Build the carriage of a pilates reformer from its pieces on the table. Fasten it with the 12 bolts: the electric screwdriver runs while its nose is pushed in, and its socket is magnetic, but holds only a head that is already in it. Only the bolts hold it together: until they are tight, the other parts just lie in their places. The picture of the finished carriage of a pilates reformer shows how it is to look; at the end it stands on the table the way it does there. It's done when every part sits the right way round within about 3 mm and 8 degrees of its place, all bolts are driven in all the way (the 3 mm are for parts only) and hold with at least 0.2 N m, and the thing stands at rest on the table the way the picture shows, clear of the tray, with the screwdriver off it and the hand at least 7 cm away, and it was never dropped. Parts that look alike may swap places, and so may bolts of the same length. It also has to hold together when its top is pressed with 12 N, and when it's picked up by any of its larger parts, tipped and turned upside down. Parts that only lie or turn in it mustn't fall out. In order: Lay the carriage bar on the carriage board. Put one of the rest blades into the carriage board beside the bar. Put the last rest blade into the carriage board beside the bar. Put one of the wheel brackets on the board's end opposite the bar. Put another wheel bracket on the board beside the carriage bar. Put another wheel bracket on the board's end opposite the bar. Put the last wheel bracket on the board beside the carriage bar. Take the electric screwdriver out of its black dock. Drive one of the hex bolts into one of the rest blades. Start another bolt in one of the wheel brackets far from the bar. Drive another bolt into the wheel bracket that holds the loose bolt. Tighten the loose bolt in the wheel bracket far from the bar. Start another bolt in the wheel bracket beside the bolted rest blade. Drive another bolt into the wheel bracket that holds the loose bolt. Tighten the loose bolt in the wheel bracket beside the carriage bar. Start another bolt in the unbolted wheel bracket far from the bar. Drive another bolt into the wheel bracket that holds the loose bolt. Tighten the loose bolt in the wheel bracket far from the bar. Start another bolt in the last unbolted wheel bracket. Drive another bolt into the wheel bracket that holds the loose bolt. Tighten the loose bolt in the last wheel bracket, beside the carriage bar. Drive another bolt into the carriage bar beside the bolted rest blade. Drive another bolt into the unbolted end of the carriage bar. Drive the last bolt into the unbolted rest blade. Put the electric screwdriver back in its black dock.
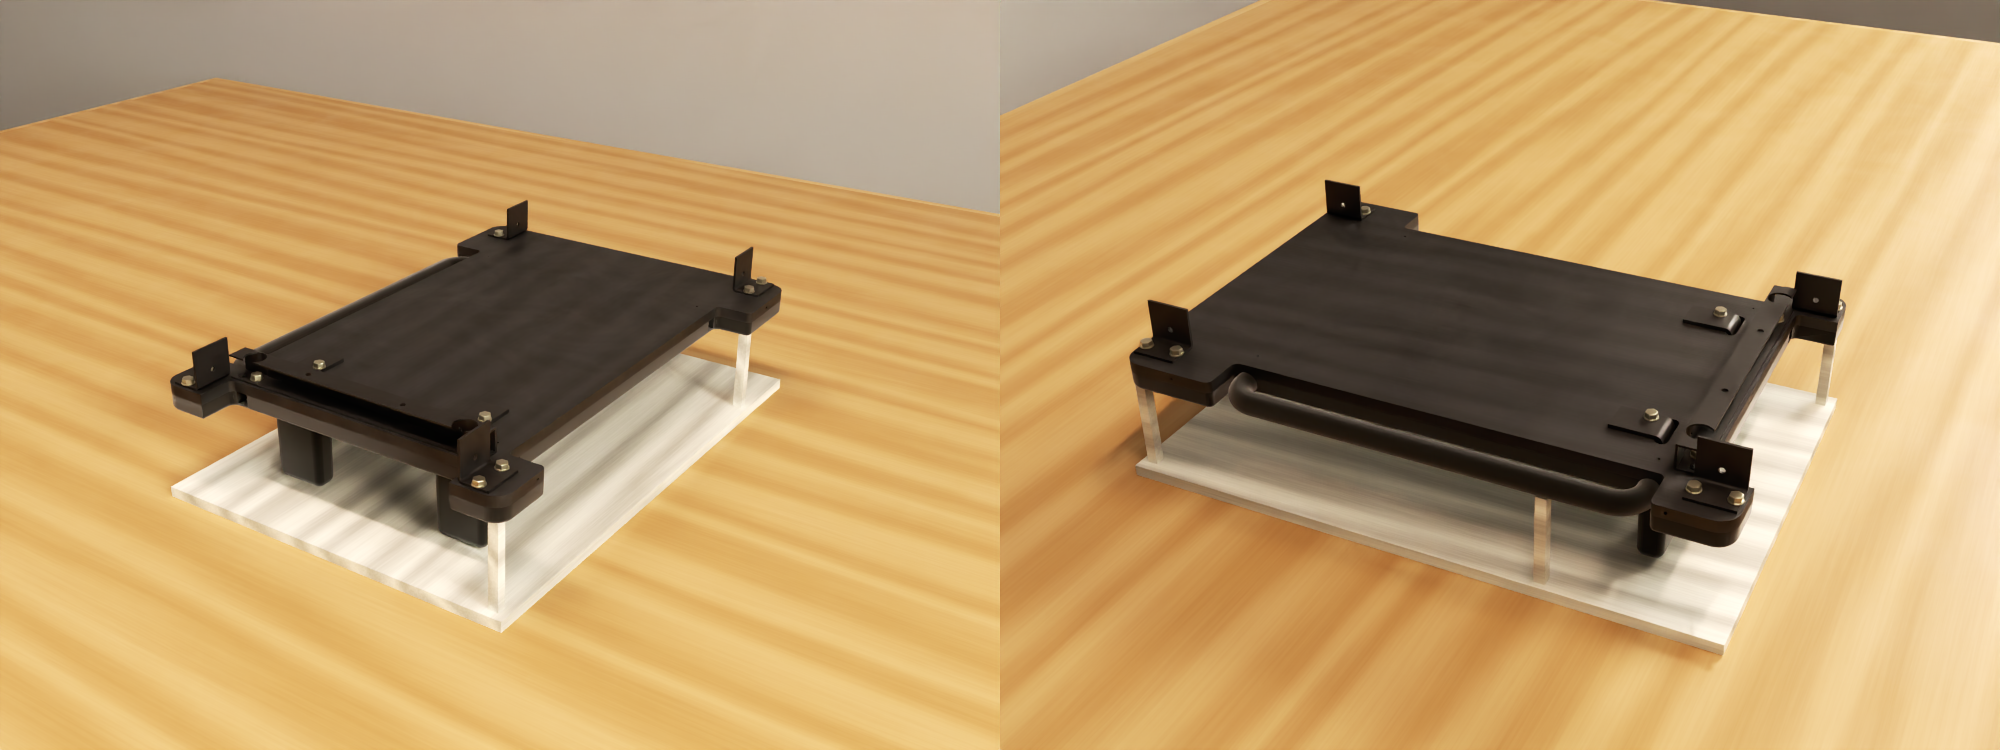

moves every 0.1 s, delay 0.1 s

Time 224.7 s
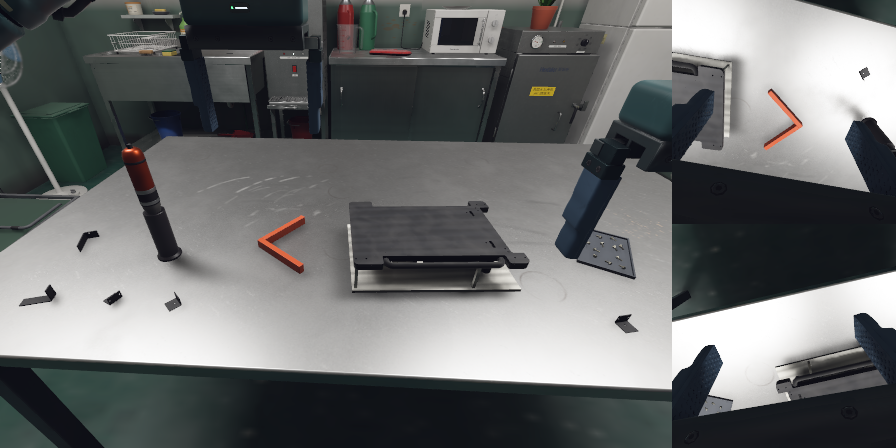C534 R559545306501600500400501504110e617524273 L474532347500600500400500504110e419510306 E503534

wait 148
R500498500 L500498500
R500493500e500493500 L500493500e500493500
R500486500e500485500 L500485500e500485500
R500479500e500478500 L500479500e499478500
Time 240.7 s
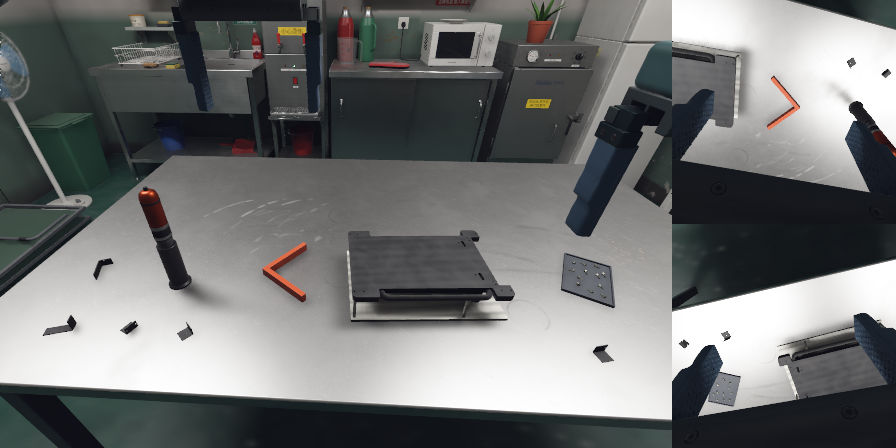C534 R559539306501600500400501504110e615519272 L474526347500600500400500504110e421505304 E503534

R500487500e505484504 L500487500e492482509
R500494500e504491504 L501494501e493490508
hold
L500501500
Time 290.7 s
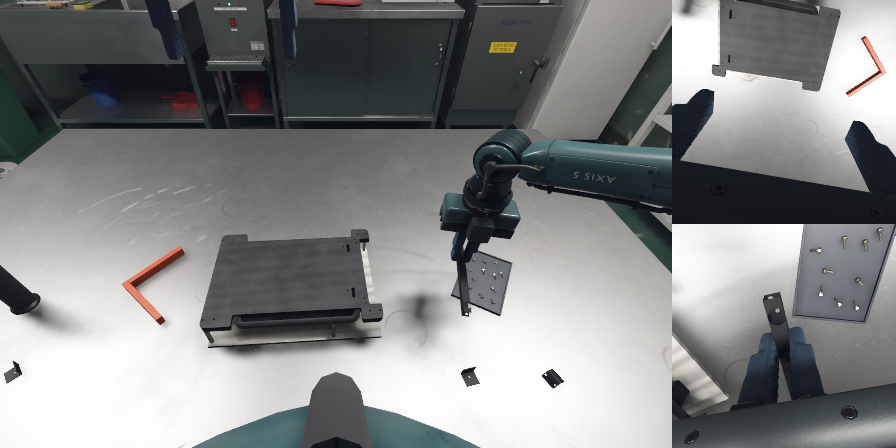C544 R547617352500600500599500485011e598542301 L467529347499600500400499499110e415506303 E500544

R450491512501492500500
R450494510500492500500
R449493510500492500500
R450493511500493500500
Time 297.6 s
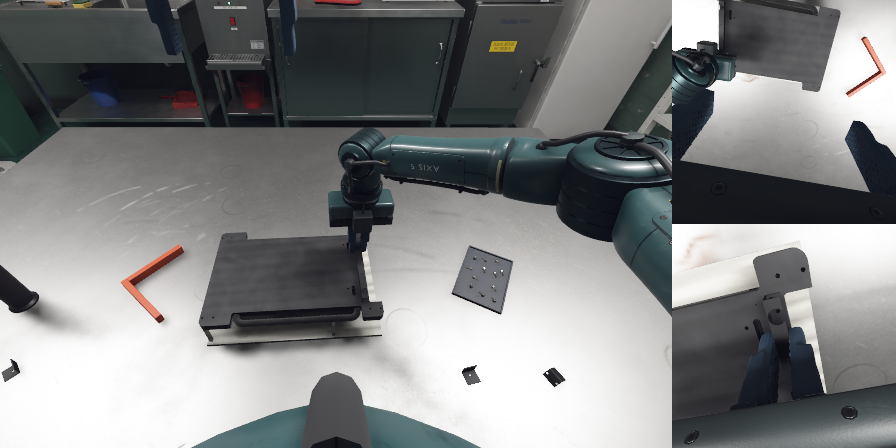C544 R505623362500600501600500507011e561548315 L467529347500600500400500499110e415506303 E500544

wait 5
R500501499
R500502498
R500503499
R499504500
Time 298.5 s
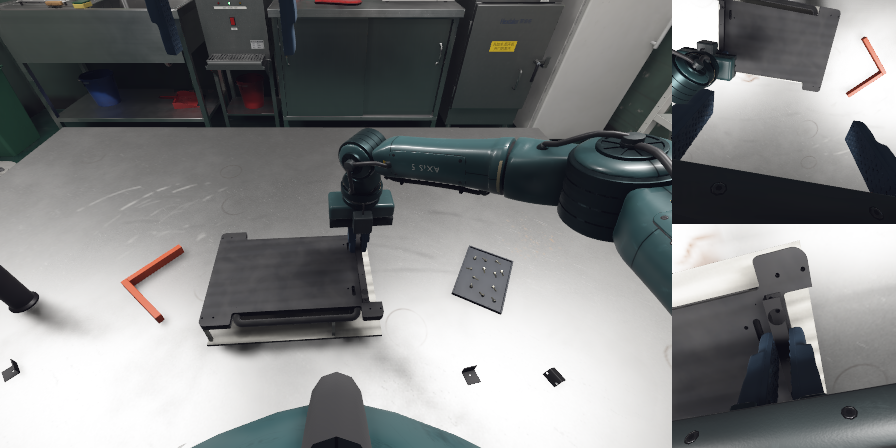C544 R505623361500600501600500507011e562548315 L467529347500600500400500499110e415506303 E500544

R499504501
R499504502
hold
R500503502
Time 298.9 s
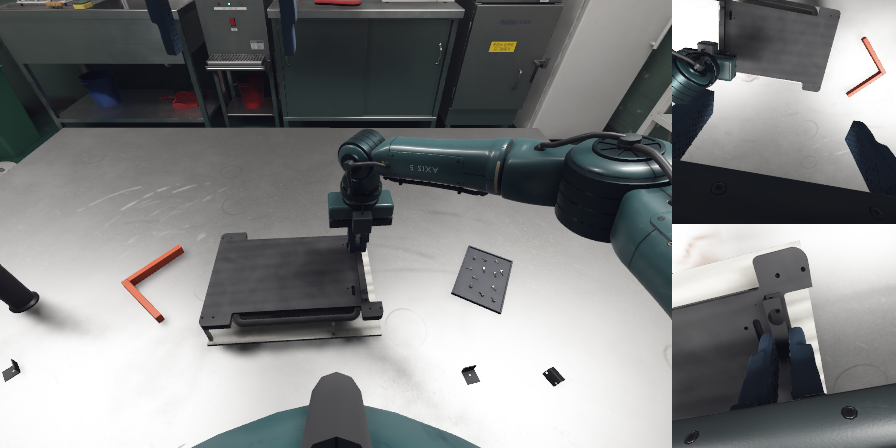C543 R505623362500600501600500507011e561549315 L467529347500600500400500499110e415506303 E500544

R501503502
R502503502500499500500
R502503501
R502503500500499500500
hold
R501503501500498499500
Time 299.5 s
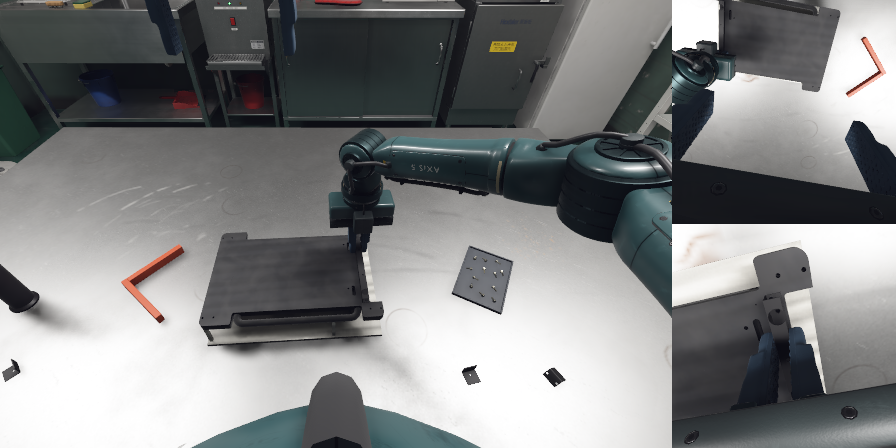C544 R506623362499600501600500508011e562549315 L467529347500600500400500499110e415506303 E500544

R501504501
hold
R501504501500500500500
R500504501500501500500
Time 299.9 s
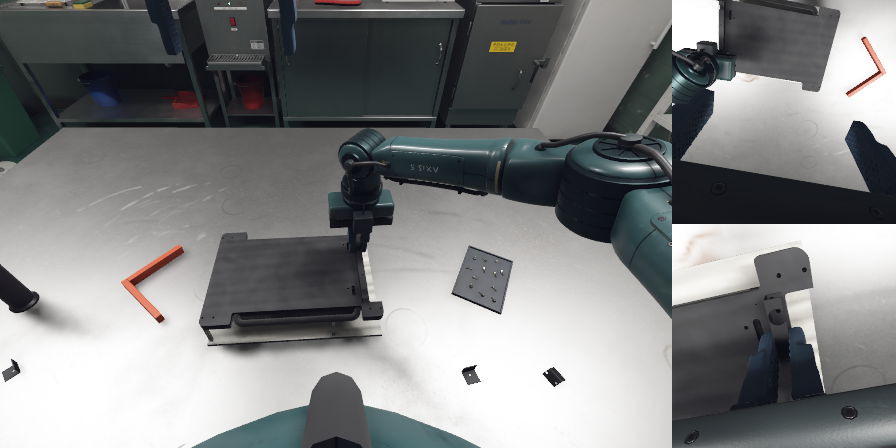C543 R505623362500600501600500509011e561549315 L467529347500600500400500499110e415506303 E500544

R500503501500502500500
R500503501500502500500
R500504501500502500500
R500503501500502500500
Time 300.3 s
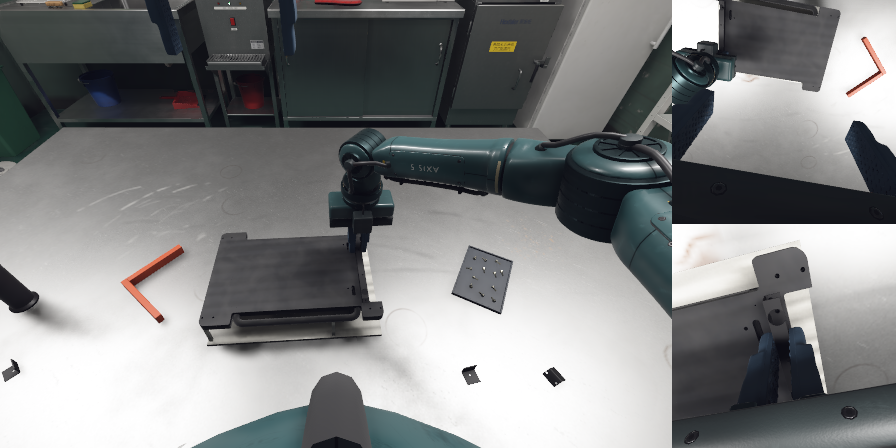C544 R505623362500600501600500507011e561549315 L467529347500600500400500499110e415506303 E500544

R500503501500502500500
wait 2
R500504501500500500500
R500504501500499500500
hold
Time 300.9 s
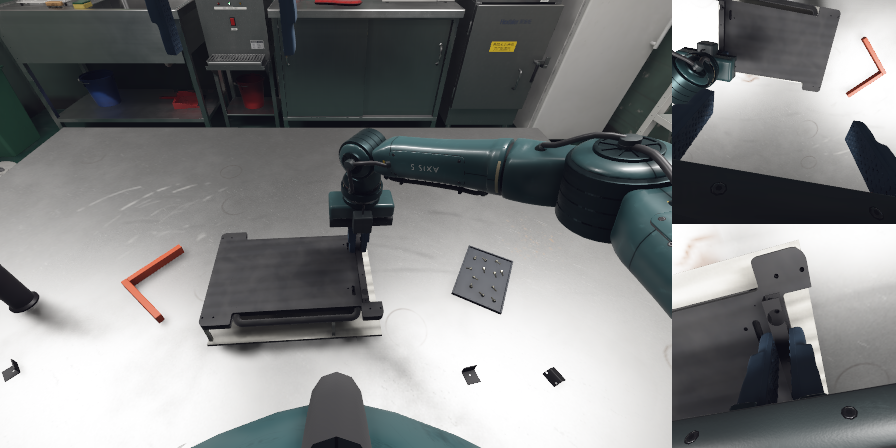C543 R505624362500600500600500506011e561549315 L467529347500600500400500499110e415506303 E500544

R500503501500499499500
hold
hold
hold
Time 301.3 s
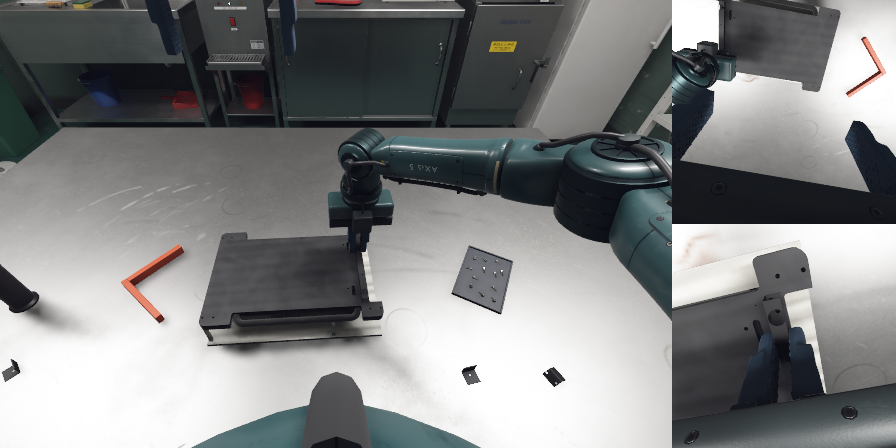C544 R505623362500600500600500508011e561549315 L467529347500600500400500499110e415506303 E500544

Re503514498
R500503501500500500508
hold
hold
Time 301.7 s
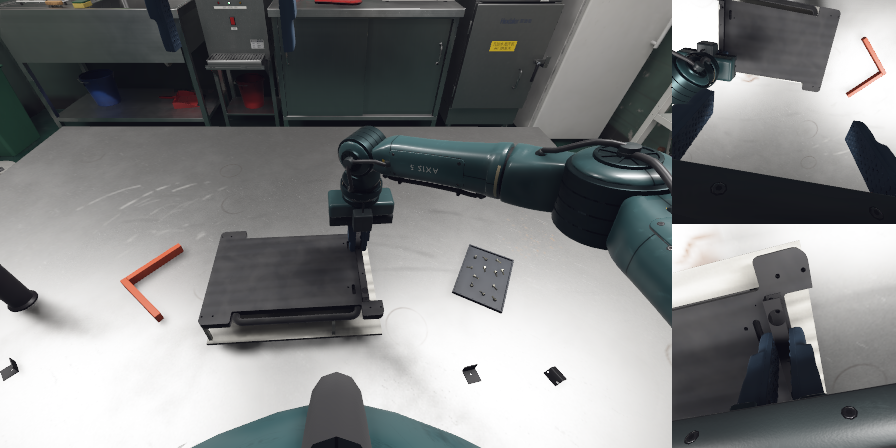C544 R505623362500600500600499507016e561551315 L467528347500600500400500499110e415506303 E500544

hold
R500501499
hold
hold
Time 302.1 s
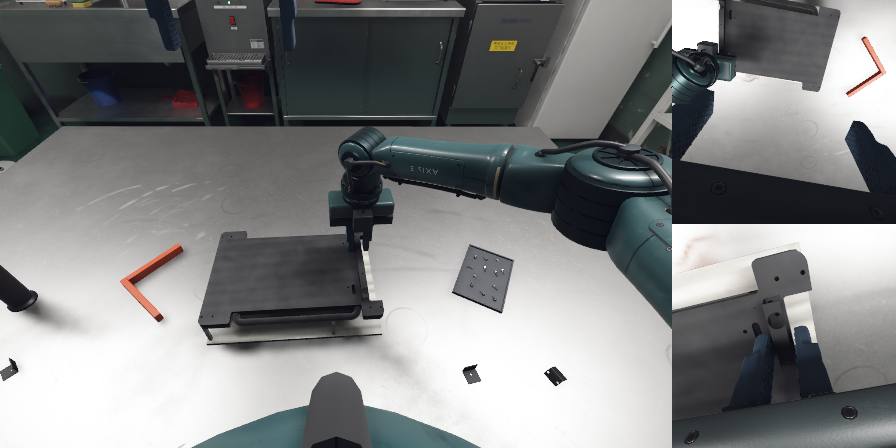C544 R506623362500600501600500507019e562551315 L467528347500600500400500499110e415506303 E500544

R500501499500500500500
hold
hold
R500501500
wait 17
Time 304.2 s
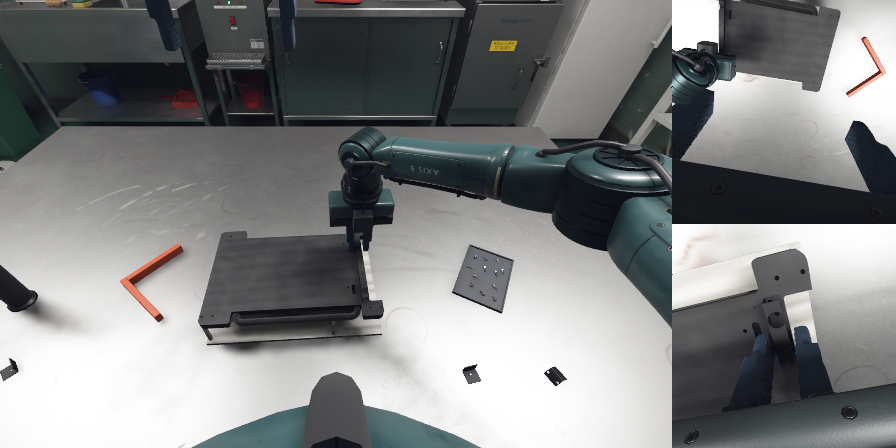C544 R506623362500600501600500507019e562551315 L467528347500600500400500499110e415506303 E500544

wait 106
R500500500
R499494500
R499486500
R499479500
R500477500
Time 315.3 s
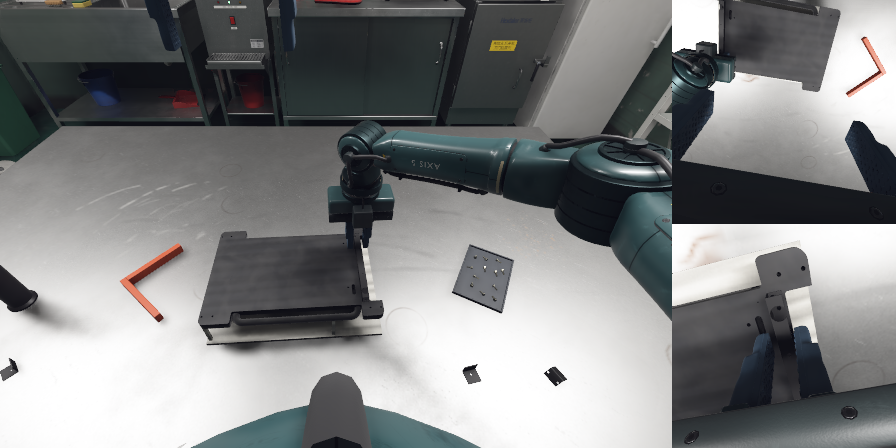C544 R505618362500600501600500507019e562549315 L467528347500600500400500499110e415506303 E500544

R500471500
R501466501
R501470501
R501479500
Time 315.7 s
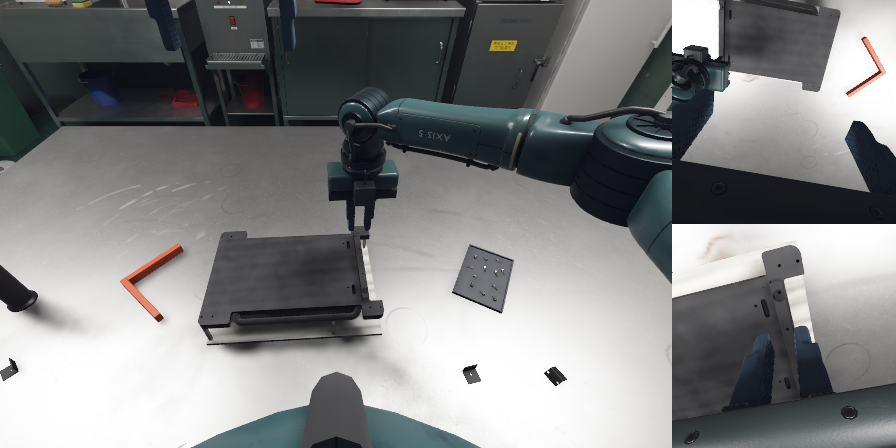C544 R505605362500600501600500507019e564542315 L467528347500600500400500499110e415506303 E500544

R500489499
hold
hold
hold
hold
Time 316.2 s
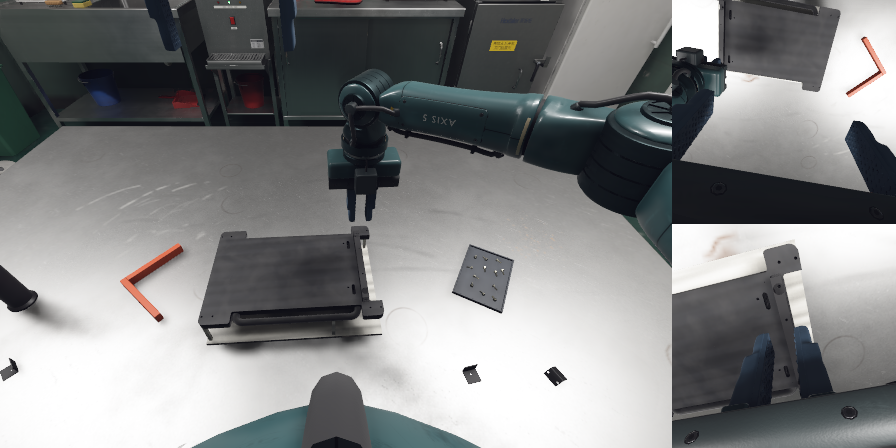C544 R505602362500600501600500507019e564541315 L467528347500600500400500499110e415506303 E500544

B500501500
B500506500
B500513500
B499520500
B499526500
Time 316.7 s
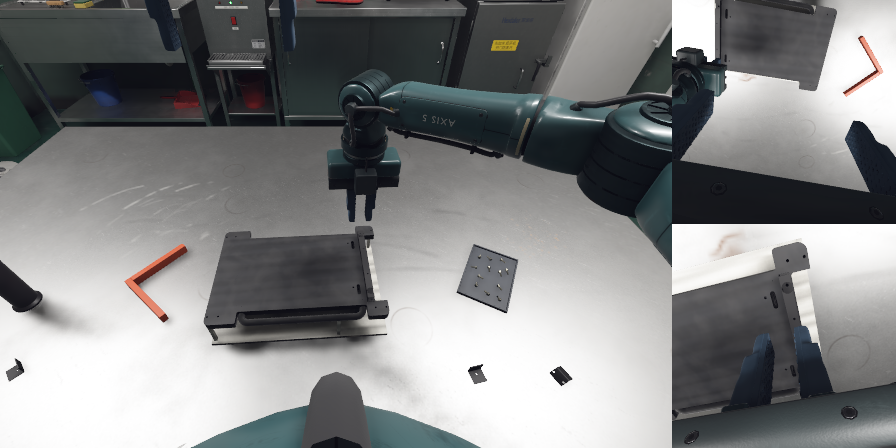C544 R505602362500600501600500507019e564541315 L467528347499600500400499499110e415506303 E500544

B499530500
B499532500
B499533500
B500531500
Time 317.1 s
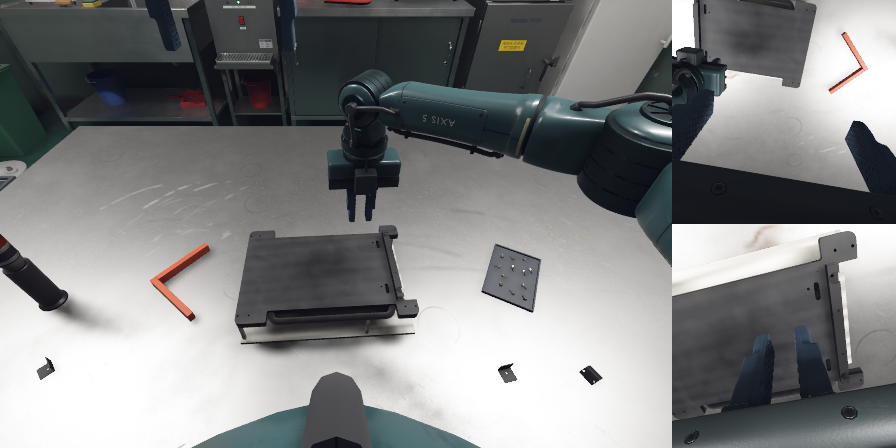C544 R505602362500600501600500507019e564541315 L467528347500600500400500499110e415506303 E500544

B500528500
B499524500
B499517500
B500510500
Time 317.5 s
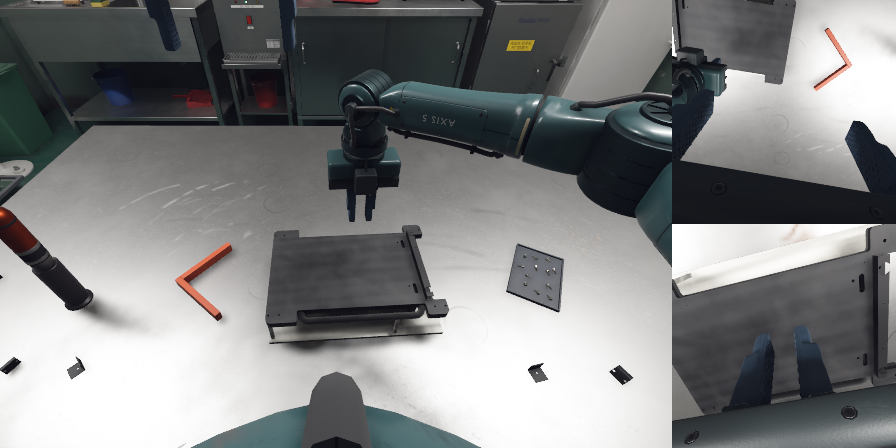C544 R506602362501600501600499507019e564541315 L467528347500600500400500499110e416506303 E500544

hold
hold
hold
hold
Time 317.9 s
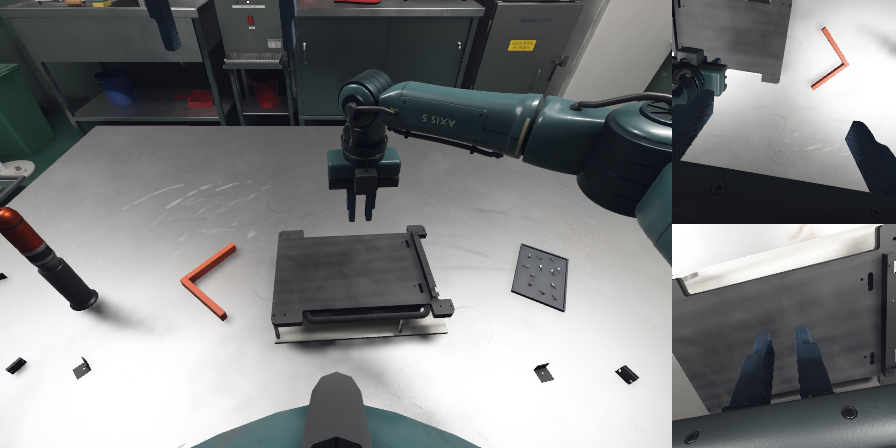C544 R505602362500600501600500507019e564541315 L467528347500600500400500499110e415506303 E500544

hold
hold
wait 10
L497502499500499500500
L490507498500496498500e485499494
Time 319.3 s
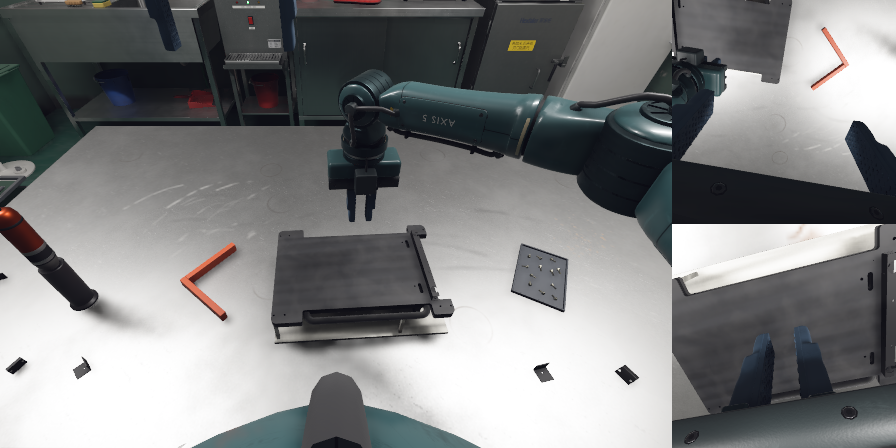C544 R505602362500600501600500507019e564541315 L467528347500600500400500499110e415506303 E500544

L480514496499492497494e472498487
L469519493499489496500e462497480
L462523491499486495491e456502476
L459526490498485494500
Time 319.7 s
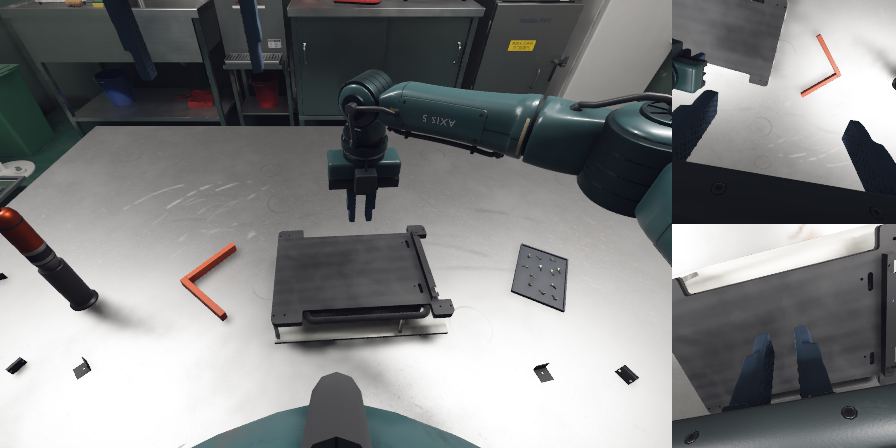C544 R505602362500600501600500507019e564541315 L455536344505600500402505482099e399505295 E500544

L459527489498485495496
L459527488498484496500e460519474
L460526488498484496496
L460526488499484496500
